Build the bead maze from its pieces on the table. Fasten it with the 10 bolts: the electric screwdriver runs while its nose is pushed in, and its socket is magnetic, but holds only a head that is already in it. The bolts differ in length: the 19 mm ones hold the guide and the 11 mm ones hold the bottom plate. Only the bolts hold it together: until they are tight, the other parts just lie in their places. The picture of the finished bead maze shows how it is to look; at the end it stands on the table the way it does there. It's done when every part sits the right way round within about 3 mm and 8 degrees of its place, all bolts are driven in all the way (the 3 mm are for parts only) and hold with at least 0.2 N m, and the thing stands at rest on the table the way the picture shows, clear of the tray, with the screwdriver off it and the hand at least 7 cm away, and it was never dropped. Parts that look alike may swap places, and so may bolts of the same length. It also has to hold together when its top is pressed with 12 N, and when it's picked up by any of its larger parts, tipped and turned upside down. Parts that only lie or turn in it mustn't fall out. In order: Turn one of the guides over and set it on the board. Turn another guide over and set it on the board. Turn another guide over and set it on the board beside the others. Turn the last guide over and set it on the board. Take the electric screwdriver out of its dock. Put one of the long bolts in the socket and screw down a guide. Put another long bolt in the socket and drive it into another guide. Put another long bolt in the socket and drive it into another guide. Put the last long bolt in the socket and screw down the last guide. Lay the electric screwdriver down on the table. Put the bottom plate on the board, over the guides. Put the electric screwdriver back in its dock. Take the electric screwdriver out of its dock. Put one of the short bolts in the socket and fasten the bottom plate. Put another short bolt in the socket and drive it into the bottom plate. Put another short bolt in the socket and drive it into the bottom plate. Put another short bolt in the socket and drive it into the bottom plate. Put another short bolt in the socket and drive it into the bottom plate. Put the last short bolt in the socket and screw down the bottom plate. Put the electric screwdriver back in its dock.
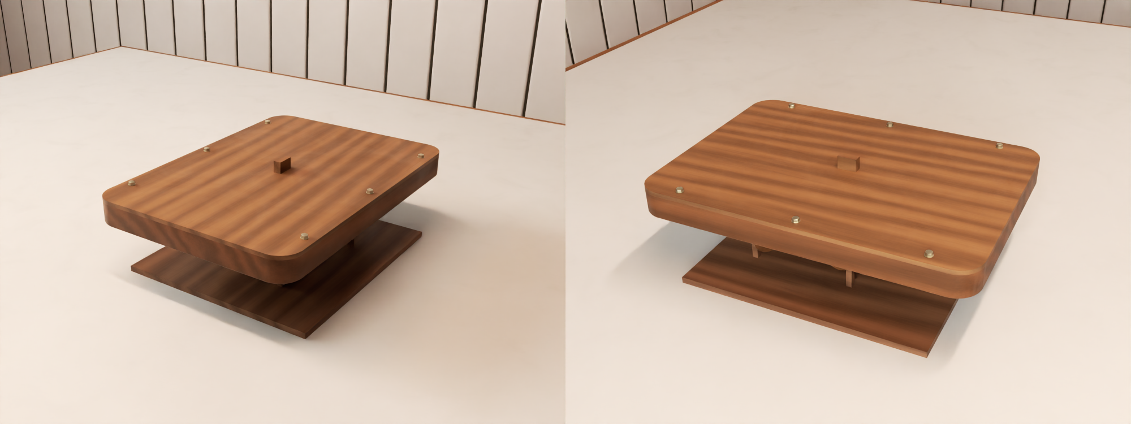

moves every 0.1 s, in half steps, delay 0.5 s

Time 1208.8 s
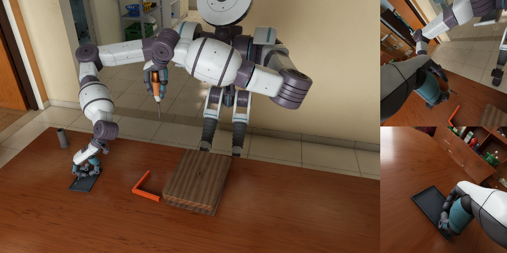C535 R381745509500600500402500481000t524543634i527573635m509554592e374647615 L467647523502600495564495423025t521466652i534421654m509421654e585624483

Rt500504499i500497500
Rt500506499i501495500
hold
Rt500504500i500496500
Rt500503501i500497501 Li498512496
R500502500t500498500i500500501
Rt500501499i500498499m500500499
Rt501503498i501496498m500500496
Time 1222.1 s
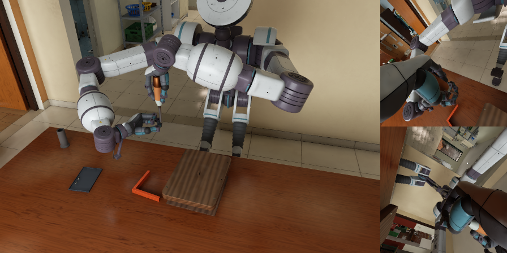C535 R469684523600504507493489599000t524550633i528565635m509555583e380653591 L468652523502600495564495423025t521466652i534421654m508421654e586627482

L500506500
L500508500
hold
L500508500
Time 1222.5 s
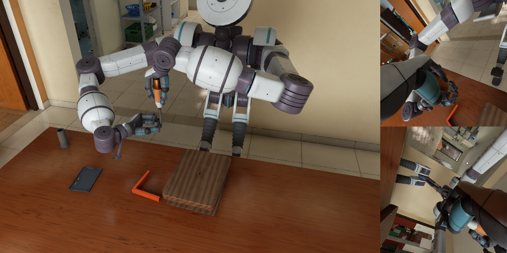C535 R469685523600504507493489599000t525550633i528566635m509555583e380654591 L468654523502600495564495423024t521466652i534421654m508421654e586628482

L500508500
R501498502
L500508500
Lt502475493
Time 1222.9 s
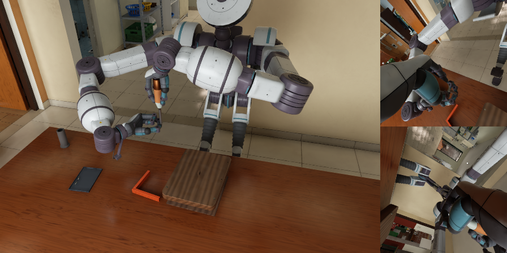C535 R469685523600504507493489599000t526550633i528566635m509555583e380654591 L468654523502600495564495423024t521466652i534421654m508421653e587628482

L500508500
hold
L500508500
hold
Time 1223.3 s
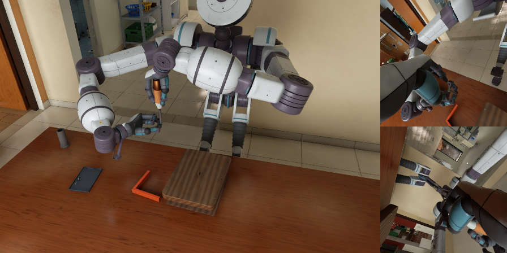C535 R469685523600504507493489599000t526550633i528566635m509555583e380654591 L468655522502600495564495423024t521466652i534421654m508421653e587628482

L500508500t503474492
hold
hold
hold
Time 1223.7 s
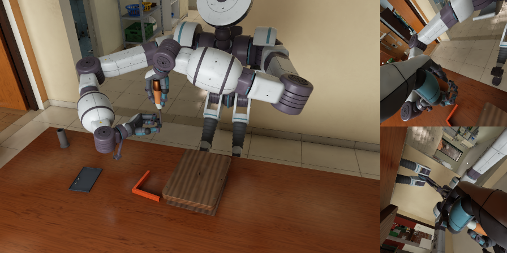C535 R469685523600504507493489599000t526550633i528566635m509555583e380654591 L468655522502600495564495423024t521466653i534422654m508421653e587629482

hold
hold
hold
L502502499
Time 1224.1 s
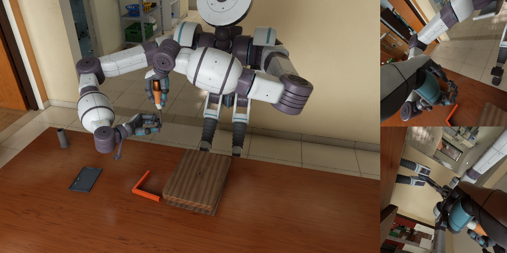C535 R469685523600504507493489599000t526550633i528566635m509555583e380654591 L468656522502600495564495423024t521466653i534422653m508421653e587629482

L502496499
L500492500
L501490502
R500498500 L501492502
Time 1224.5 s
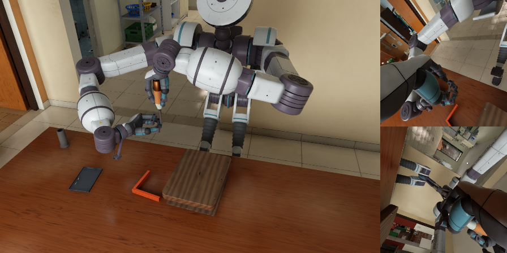C535 R469685523600504507493489599000t526550633i528566635m509555583e380654591 L468656522502600495564495423024t521466653i534422653m508421653e587629482

L500496500
L500502500i497511497
L500508500
L500510500
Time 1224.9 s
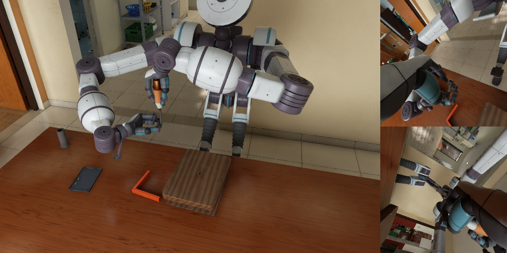C535 R469685523600504507493489599000t526550633i528566635m509555583e380654591 L468654522501600495564495423024t521466653i534422654m508421653e587628482

L500510500
L500508500
hold
L500502500
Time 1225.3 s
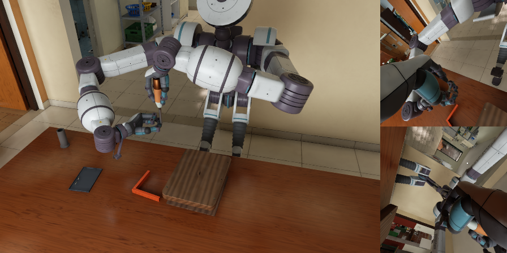C535 R469684523600504507493489599000t525550633i528566635m509555583e380653591 L468654522502600495564495423025t521466653i534421654m508421653e586628482

L500496500
L500486500
L501478502
L501472502
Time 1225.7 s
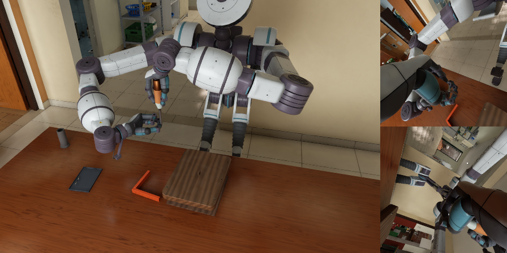C535 R469685523600504507493489599000t526550633i528566635m509555583e380654591 L468655522502600495564495423025t521466653i533421654m508421653e587628482

L500470500
L500478500
hold
hold
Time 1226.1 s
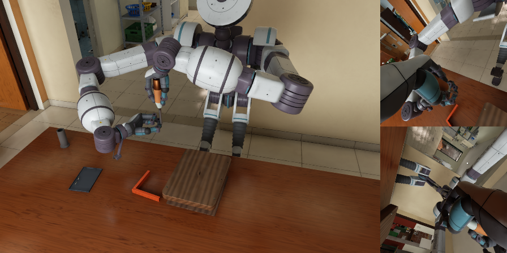C535 R469684523600504507493489599000t526550633i528566635m509555583e380653591 L468654522502600495564495423025t521466653i533421654m508421653e586628482

hold
hold
hold
hold
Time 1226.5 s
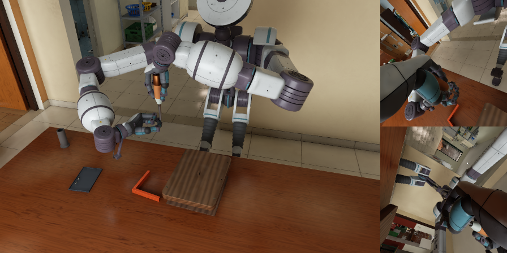C535 R469684523600504507493490599000t524550633i528566635m509555583e380653591 L468649522502600495564495423025t521466653i533421654m508421654e586625482

hold
L502492499
R497500499 L509488496
R487502500 L525490488t501475492
R470504497e498492505 L543502479
R447512492499500507500 L566520466
R430518485498500514500 L580534459501498502500
R419530475497500526500 L591544454
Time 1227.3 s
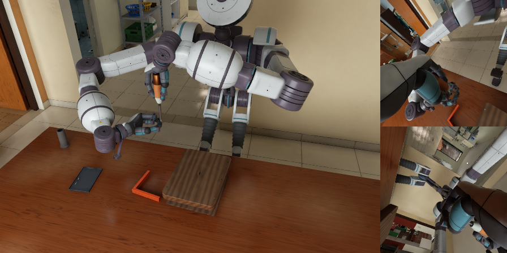C535 R469684523600504507493489599000t524550633i528566635m509555583e380653591 L468648522502600495564495423025t521466653i533421654m508421654e586625482

R414534468497500535500 L595544457
R412538465495502545500e503472483 L597546462
R415540466495502549500 L598546469
R416540465496502553500e506462475 L598544473
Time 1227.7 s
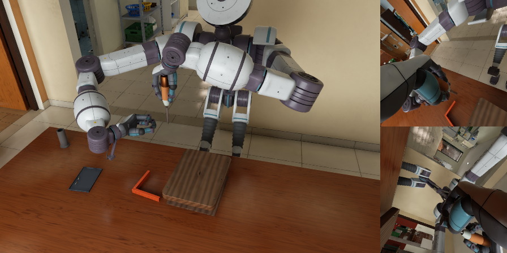C535 R461686522600507507494490599000t524550633i528566635m509555583e380652592 L478650517501600495564495423025t521466653i533421654m508421654e594626482

R416544467499502554500 L598546477499500498500
R413544466497502555500e508468474 L600546481
R414546468497504555500 L601546485
R415544472499504554500 L601544489i499512496
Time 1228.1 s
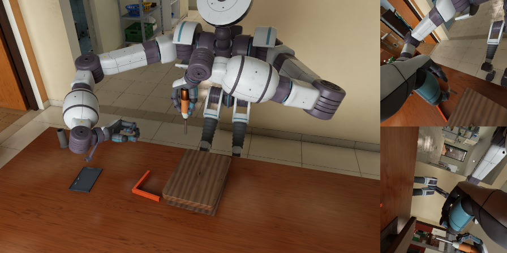C535 R443694515595531505497492600000t524550633i528566635m509555583e380649590 L498660509500600495565496424025t521466653i533421654m508421654e616635484

R415546474499504554500 L597544494501502497500
R413546475499504554500e509480478 L581544497
R413546475499506554500e512470474 L562544499
R414546477500508555500 L535540499
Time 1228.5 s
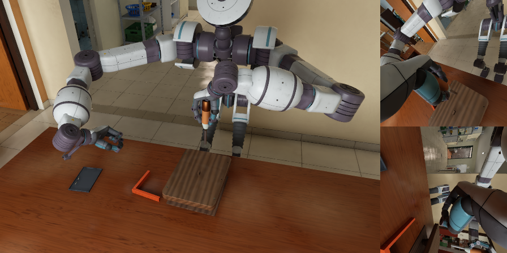C535 R425705508578562503502493600000t524550633i528566635m509555583e381643586 L518670504500600495565496424025t521466653i533421654m508421654e636642490

R416544478500508555500 L515534499
R418550482502506555500 L504528500501500497500
R422550482502506550500 L500514500
R438550486500506542500 L498504501
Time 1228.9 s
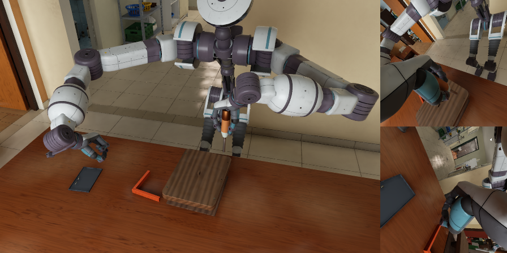C535 R406715503552585501507495600000t524550633i528566635m509555583e383640581 L536680503500600495564496423025t521466653i534421654m508421654e655647499

R454550491499504531500e512506479
R474548497499502521500 L501498502
R488542497
R497530499
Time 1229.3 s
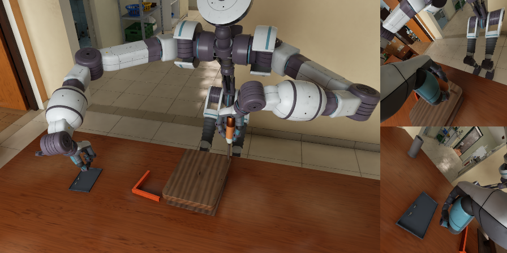C535 R388725499519598500514497599000t524550633i528566635m509555583e386637576 L540687503502600495564495423025t521466653i534421654m508421654e660650503

R500520500
R500510500
L500498500
hold
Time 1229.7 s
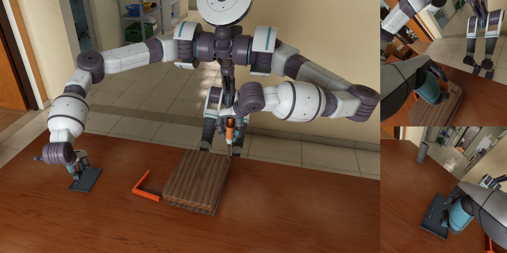C535 R379735497501600500517500599000t524550633i528566635m509555583e389639570 L540687503502600495564495423025t521466653i534421654m508421654e660650503

hold
hold
hold
hold
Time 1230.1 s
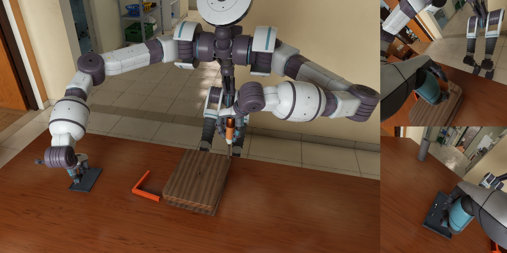C535 R379739497500600500517500599000t524550633i528566635m509555583e389641570 L540687503502600495564495423025t521466653i534421654m508421654e660650503

hold
hold
hold
hold
Lt502475492
hold
Lm500510497
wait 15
Lt503475492
hold
hold
hold
hold
hold
hold
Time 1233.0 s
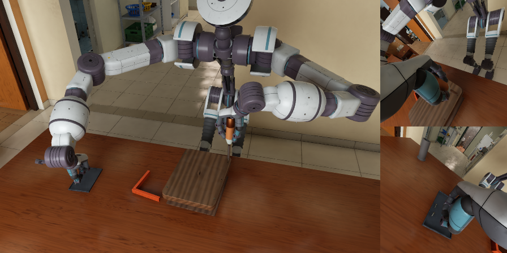C535 R379739497500600500517500599000t524550633i528566635m509555583e389641570 L540687503502600495564495423025t521466653i534421654m509421654e660650503

hold
Lm500510496
hold
Lt502475492
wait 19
L499498498
L497500495
L495502494
L496504495
L497504499
L500504500
L500504500
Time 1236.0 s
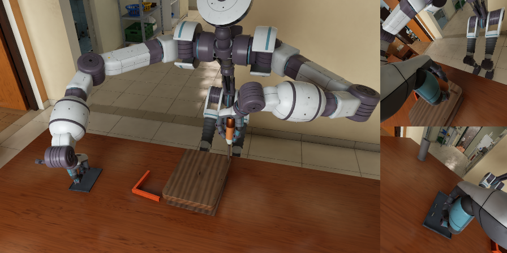C535 R379739497500600500517500599000t524550633i528566635m509555583e389641570 L540687503502600495564495423025t522466653i534421654m509421654e660650503

hold
L500502500t501475492
L500502500
L501504502
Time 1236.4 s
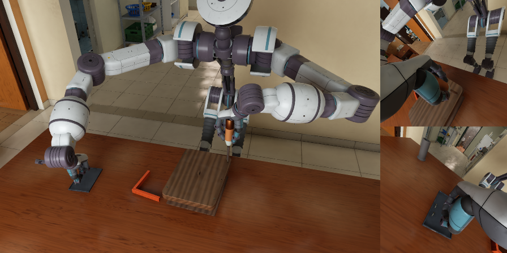C535 R379739497500600500517500599000t524550633i528566635m509555583e389641570 L539688502502600495564495423025t522466653i534421654m509421654e659651502

L501504502
L500504500
L500502500
L500502500
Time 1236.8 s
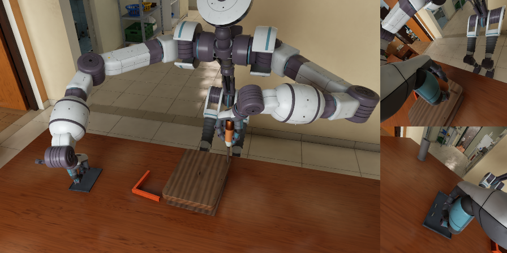C535 R379739497500600500517500599000t524550633i528566635m509555583e389641570 L539689502502600495564495423025t521466653i534421654m509421654e659651502

hold
L500502500
L500502500
L500498500t502475492
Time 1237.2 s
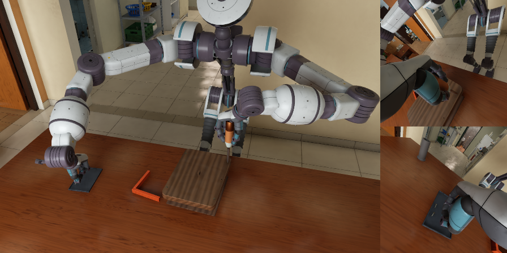C535 R379739497500600500517500599000t524550633i528566635m509555583e389641570 L539690502502600495564495423025t521466653i534421654m509421654e659652502

hold
hold
hold
hold
hold
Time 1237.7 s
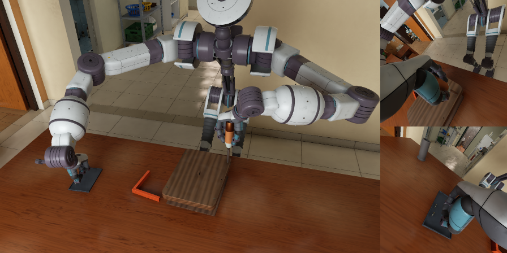C535 R379739497500600500517500599000t524550633i528566635m509555583e389641570 L539691502502600495564495423025t521466653i534421654m509421654e659652502

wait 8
L499500503
L500504504498500501500
L502506504496500502500
L503508505496500502500
L502508504
hold
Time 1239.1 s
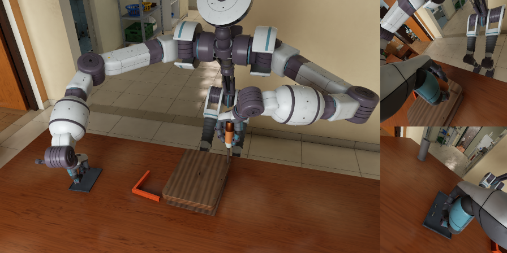C535 R379739497500600500517500599000t524550633i528566635m509555583e389641570 L539691502502600495564495423025t521466653i534421654m509421654e659652502

hold
L500506500
L500508500
hold
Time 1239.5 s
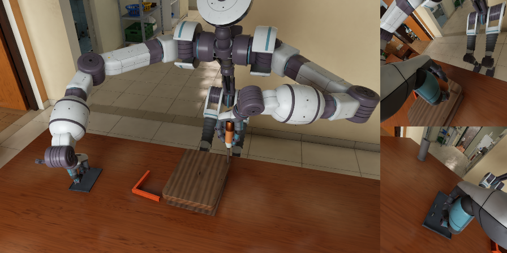C535 R379738497500600500517500599000t524550633i528566635m509555583e389641570 L539691503501600493564494423024t521466652i534421654m509421654e660652503

hold
hold
L500508500
L500508500500502500500
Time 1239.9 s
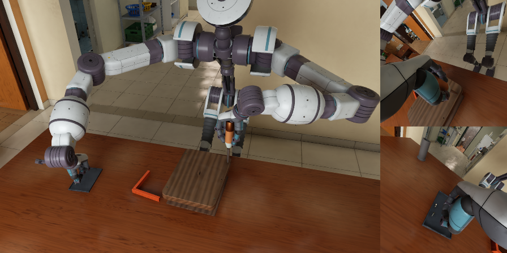C535 R379739497500600500517500599000t524550633i528566635m509555583e389641570 L539692503501600493564494424024t521466652i534421654m509421654e660652503

hold
hold
L500508500t503475492
hold
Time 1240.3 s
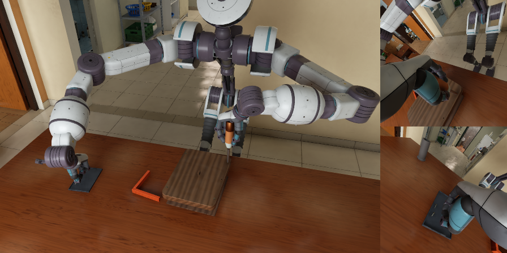C535 R379739497500600500517500599000t524550633i528566635m509555583e389641570 L539692503501600493564494424024t521466652i534421654m509421654e660652503

hold
hold
L502508499
hold
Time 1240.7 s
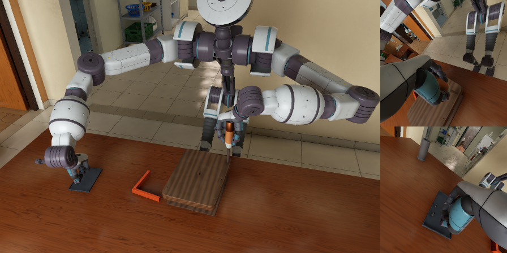C535 R379739497500600500517500599000t524550633i528566635m509555583e389641570 L539692503501600492564494423024t521466652i534421654m509421654e660652503

hold
Lt502475492
L500508500
hold
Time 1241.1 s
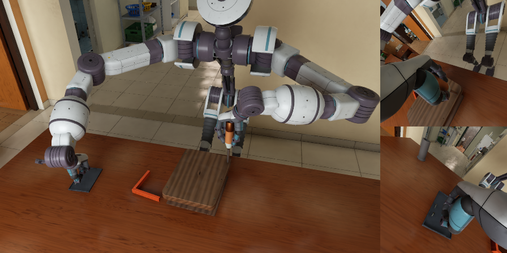C535 R379738497500600500517500599000t524550633i528566635m509555583e389641570 L539692503501600492564494423024t522466652i534421654m509421654e660653503

hold
hold
L500508500
hold
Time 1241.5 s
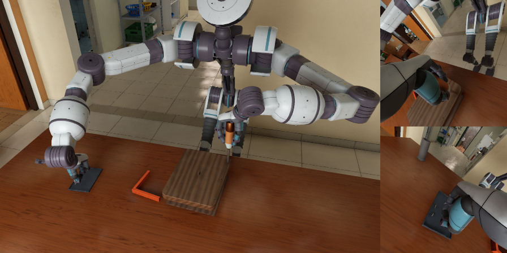C535 R379738497500600500517500599000t524550633i528566635m509555583e389641570 L539693503501600492564494423024t522466652i534421654m509421654e660653503

hold
L499508498500502500500
hold
hold
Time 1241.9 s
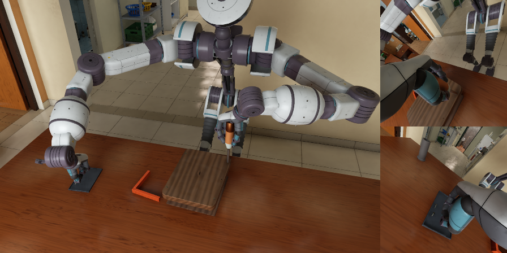C535 R379738497500600500517500599000t524550633i528566635m509555583e389641570 L539693503501600492564494423024t522466652i534421654m509421654e660653503

hold
L500508500
hold
hold
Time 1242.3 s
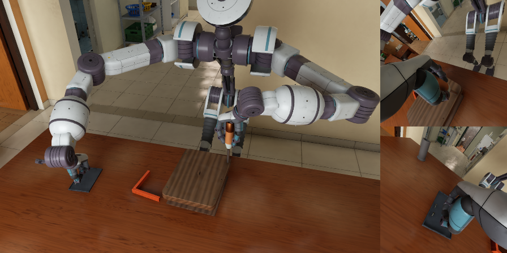C535 R379738497500600500517500599000t524550633i528566635m509555583e389641570 L539693503501600492563493423024t522466652i534421654m509421654e660653503

hold
L500508500503502501500t494475492i498513496
L503508501t491475492m501506498
hold
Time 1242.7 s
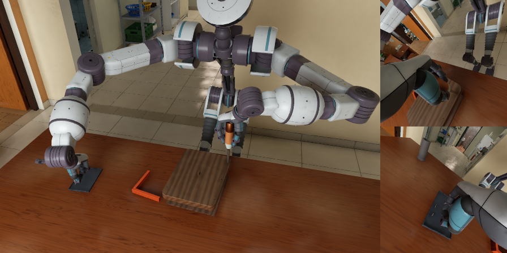C535 R379738497500600500517500599000t524550633i528566635m509555583e389641570 L539693503501600492563493423024t522466652i534421654m509421654e660653503

Lm500509497
Lt501475492i498511497
hold
L500508500i498510497
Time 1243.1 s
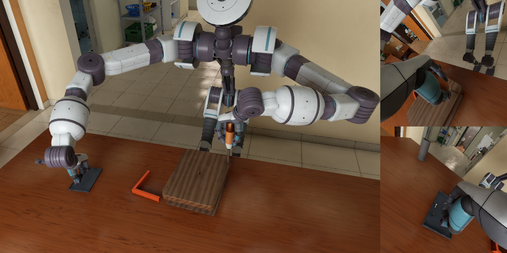C535 R379739497500600500517500599000t524550633i528566635m509555583e389641570 L539693502500600492563494423024t525466652i533421654m508422653e660653503

L500508500500502500500m500510496
hold
hold
hold
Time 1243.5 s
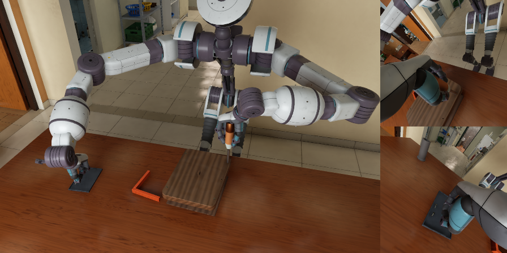C535 R379738497500600500517500599000t524550633i528566635m509555583e389641570 L539693503500600493563494422025t520466652i533422654m509421654e660653503

L499508498
hold
hold
hold
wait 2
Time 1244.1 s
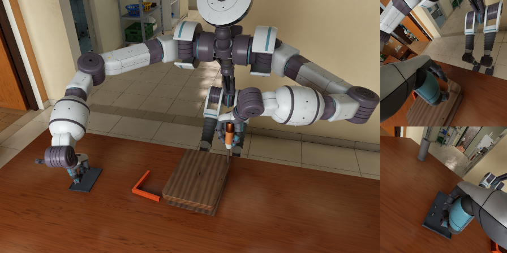C535 R379738497500600500517500599000t524550633i528566635m509555583e389641570 L540693503501600492562494422025t520466652i533422654m509421653e660653503

hold
Lt503474493
hold
hold
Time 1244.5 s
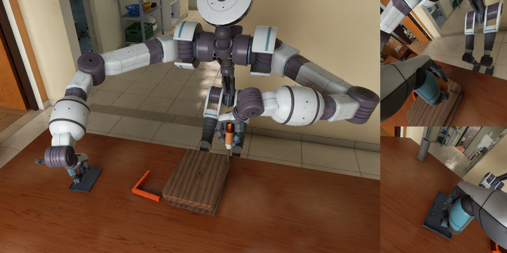C535 R379738497500600500517500599000t524550633i528566635m509555583e389641570 L539693503501600492562494422025t520466652i533422654m509421653e660653503

Lt503474492
hold
hold
hold
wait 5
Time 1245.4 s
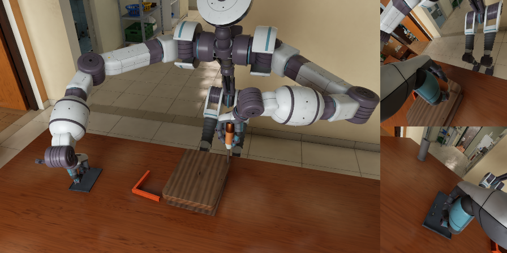C535 R379738497500600500517500599000t524550633i528566635m509555583e389641570 L540693503501600492562494422024t521466653i533422654m509421653e660653503

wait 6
Lm500510497
hold
Lt504474492
hold
hold
hold
Li498511497
hold
hold
hold
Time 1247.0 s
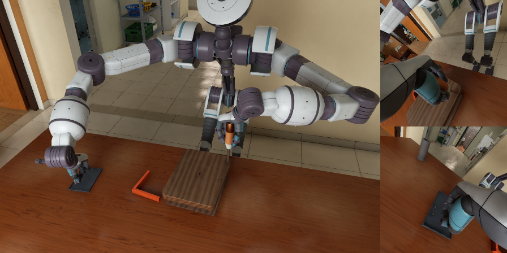C535 R379738497500600500517500599000t524550633i528566635m509555583e389641570 L539693503501600492562494422025t521466653i533421654m509421653e660653503

hold
hold
Lt502474492
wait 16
R497502499
R488504503
R477510507 L500504500
R463514511 L500496500
R460518513 L500486500
R469518510 L498470501
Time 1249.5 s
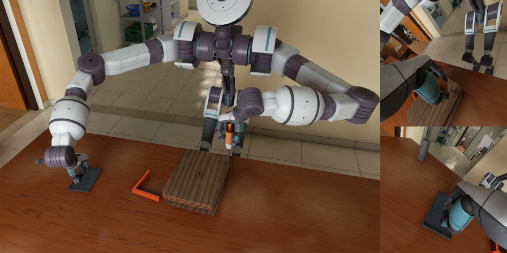C535 R379738497500600500517500599000t524550633i528566635m509555583e389641570 L539693503501600492562494422025t522466653i533421654m509421653e660653503

R487518504 L494454501
R500512500 L481442502
R509510500 L466442503501500502500
R513510498 L444444503
